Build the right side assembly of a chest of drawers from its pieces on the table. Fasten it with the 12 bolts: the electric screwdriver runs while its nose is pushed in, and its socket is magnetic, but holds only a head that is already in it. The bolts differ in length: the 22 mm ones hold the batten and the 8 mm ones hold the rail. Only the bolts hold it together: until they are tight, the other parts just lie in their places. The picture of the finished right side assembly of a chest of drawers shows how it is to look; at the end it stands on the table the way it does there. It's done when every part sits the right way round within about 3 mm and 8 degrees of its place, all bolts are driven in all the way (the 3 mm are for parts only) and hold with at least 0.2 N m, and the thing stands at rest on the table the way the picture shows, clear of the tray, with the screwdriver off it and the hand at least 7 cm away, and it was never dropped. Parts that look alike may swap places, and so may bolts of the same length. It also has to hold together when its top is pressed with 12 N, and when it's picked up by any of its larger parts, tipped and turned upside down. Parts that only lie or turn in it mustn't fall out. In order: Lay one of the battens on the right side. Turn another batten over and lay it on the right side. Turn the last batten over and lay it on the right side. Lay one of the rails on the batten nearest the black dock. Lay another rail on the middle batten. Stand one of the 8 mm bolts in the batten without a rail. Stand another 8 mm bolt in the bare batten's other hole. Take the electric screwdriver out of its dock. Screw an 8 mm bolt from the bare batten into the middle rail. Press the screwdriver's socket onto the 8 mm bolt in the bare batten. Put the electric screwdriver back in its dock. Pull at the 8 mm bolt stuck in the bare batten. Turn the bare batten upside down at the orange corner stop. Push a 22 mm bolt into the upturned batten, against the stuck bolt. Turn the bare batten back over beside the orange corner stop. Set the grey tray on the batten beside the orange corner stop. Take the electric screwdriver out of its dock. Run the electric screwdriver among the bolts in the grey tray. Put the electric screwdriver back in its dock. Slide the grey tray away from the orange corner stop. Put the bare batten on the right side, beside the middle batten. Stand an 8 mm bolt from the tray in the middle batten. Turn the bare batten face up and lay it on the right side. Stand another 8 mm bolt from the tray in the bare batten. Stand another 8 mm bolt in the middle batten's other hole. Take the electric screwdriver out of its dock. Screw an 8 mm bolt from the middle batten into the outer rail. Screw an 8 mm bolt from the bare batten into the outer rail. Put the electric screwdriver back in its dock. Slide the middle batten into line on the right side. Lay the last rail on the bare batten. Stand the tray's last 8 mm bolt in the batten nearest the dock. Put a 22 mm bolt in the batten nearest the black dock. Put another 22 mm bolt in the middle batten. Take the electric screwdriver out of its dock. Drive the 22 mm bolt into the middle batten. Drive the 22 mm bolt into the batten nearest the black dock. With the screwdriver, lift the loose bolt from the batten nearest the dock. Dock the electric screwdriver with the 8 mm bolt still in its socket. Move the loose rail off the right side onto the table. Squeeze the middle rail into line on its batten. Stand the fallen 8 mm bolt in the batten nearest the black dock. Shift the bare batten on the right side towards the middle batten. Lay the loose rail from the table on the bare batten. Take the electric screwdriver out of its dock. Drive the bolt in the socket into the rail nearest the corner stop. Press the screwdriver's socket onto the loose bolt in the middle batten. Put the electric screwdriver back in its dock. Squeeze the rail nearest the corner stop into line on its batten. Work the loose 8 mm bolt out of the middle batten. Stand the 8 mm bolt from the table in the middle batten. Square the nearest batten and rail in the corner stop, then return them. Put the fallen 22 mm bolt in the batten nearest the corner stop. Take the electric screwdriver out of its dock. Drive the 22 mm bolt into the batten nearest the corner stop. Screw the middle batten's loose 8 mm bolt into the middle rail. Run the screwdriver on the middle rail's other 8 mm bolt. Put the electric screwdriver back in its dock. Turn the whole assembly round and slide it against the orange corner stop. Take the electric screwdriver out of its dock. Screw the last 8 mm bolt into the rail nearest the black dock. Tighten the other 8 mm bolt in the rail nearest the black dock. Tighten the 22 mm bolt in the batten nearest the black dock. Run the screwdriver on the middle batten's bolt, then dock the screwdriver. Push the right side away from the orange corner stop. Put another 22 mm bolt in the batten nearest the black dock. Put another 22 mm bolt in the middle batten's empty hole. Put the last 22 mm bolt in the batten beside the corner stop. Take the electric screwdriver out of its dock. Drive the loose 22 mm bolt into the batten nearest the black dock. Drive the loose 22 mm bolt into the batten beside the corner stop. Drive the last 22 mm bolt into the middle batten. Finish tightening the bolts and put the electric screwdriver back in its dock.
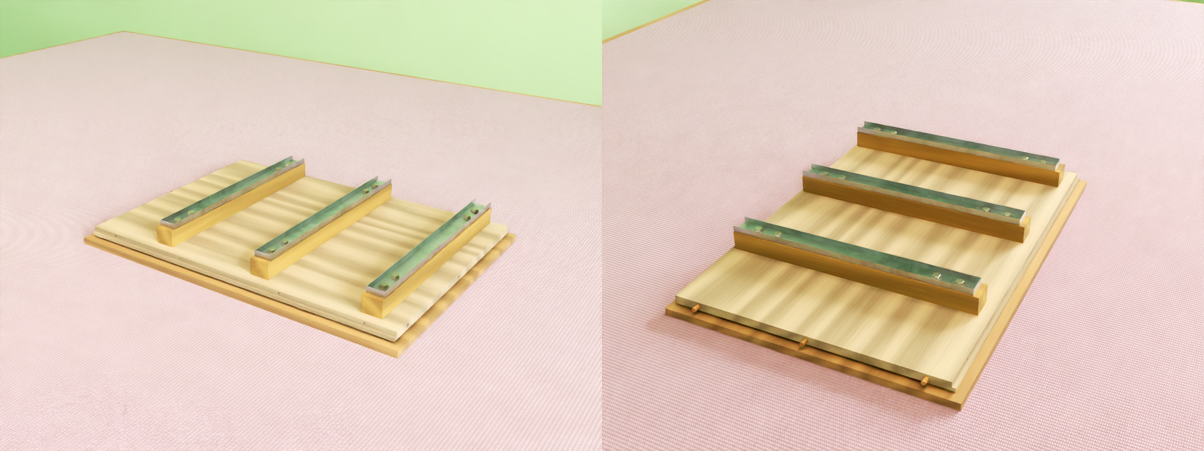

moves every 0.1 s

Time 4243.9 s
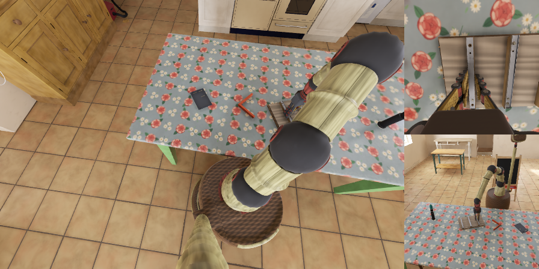C566 R632706377500600501597499523016e586561319

hold
hold
hold
hold
